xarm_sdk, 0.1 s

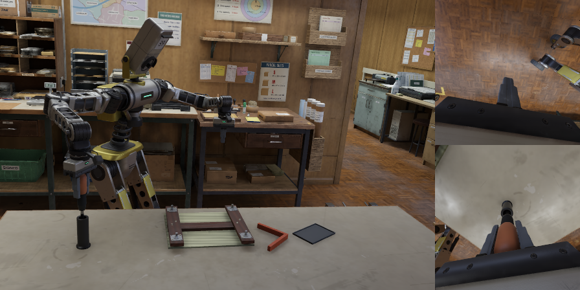R 254 -687 961, -1 0 -100, 0 -100 0, 34. L 422 260 940, 0 0 -100, -92 -39 0, 0. Base. Camera 1077 -1728 1515, -31 91 -28, 94 34 6
right.set_servo_cartesian([254.3, -686.6, 960.7, -179.8, 0.3, 0.0])
right.set_gripper_position(263)
left.set_servo_cartesian([421.6, 260.0, 940.2, 180.0, -0.1, -67.3])
left.set_gripper_position(0)
base.move(0.0, 0.0, 0.0)

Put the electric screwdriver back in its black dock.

right.set_servo_cartesian([254.4, -686.6, 941.7, -179.8, 0.3, 0.1])
right.set_gripper_position(191)
left.set_servo_cartesian([421.5, 260.2, 940.2, 180.0, -0.1, -67.3])
